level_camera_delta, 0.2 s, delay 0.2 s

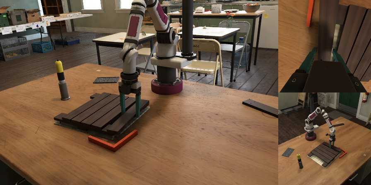R -66 460 894, -6 100 1, -90 -6 44, 56. Camera 506, -3 38 92, 100 7 0

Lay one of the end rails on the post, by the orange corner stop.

R499502500497499495500
